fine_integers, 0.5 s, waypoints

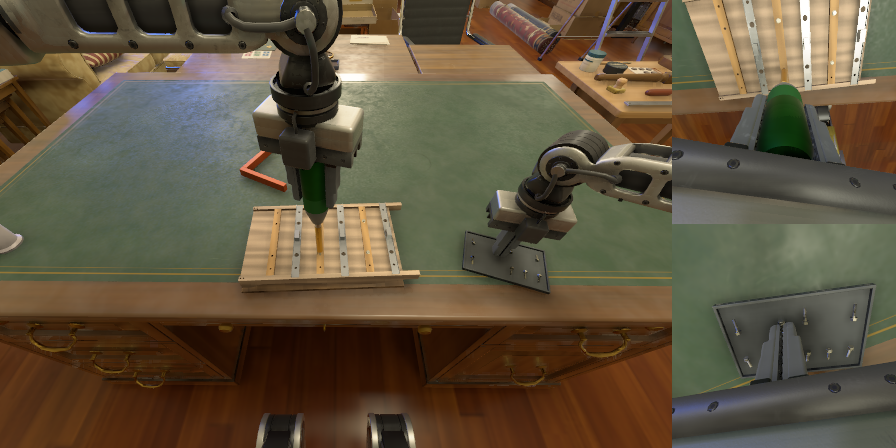R 423 -317 19, -1 0 -100, -26 -97 0, 2. L 398 29 189, 0 0 -100, -31 -95 0, 38. Base. Head 0 50. Camera 117 0 457, 64 0 -77, 0 -100 0
42332,-31663,1869,-31135,4043,97,160,39766,2854,18908,31023,-4856,-39,3752,0,0,0,-17,8723

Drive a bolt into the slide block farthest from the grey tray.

42339,-31652,4212,-31129,4038,87,14,39798,2918,19007,31022,-4870,-27,0,0,0,0,-6,8723
